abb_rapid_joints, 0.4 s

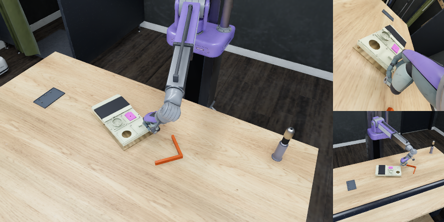R joints -19 79 219 -30 -100 125, 684 111 63, -1 0 -100, -28 -96 0, 0, tips 17 41 103, 20 52 102, 7 33 76, -8 29 69, -17 31 61. Torso joints 660. Base. Camera 1368 564 1021, -62 -34 -71, -49 87 1
MoveAbsJ [-18.8,78.8,219.1,-30.0,-100.2,124.9], vmax, fine, tool0;
g_MoveTo 0.0;
Set_thumb [17.3,41.1,102.8];
Set_index [20.5,52.3,102.3];
Set_middle [6.9,32.7,75.8];
Set_ring [-7.9,29.2,68.6];
Set_little [-16.9,30.8,60.8];
Set_torso [660.0];
Set_base [0.0,0.0,0.0];

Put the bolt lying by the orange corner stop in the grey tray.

MoveAbsJ [-14.2,78.8,142.7,-34.6,-93.1,113.3], vmax, fine, tool0;
Set_thumb [17.8,42.2,102.7];
Set_index [20.8,49.6,100.4];
Set_middle [6.9,32.7,75.7];
Set_ring [-8.0,29.2,67.0];
Set_little [-16.4,31.0,62.3];
Set_base [0.1,-0.1,0.0];
